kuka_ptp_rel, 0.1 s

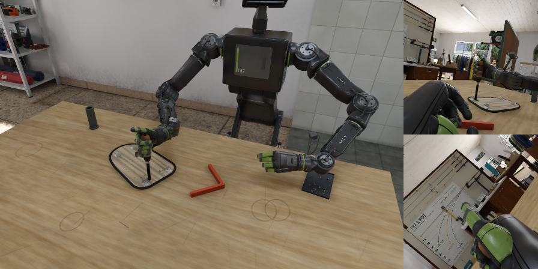R joints 43 31 -51 79 128 36 5, 708 -187 198, 81 58 6, 57 -81 14, 0, tips 66 95 80, 21 40 77, 5 34 69, -11 34 71, -29 49 76. L joints 51 54 -80 80 1 50 106, 469 140 89, -21 -88 -43, -74 43 -52, 3, tips 18 -34 107, 18 -60 108, 6 -44 74, -10 -40 66, -22 -39 60. Torso joints 364. Base. Camera 1330 255 728, -78 -32 -54, -38 93 0

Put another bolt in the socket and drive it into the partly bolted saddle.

L: GRIP(2.9)
